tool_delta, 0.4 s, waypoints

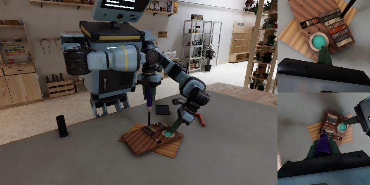R 45 276 746, 1 100 3, 86 1 -50, 34. L 162 429 693, -53 84 6, 12 1 99, 0. Base. Camera 472, -1 31 95, 100 3 0

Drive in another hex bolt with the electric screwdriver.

R500501500500500500486 L495502507499499499501 B500500500
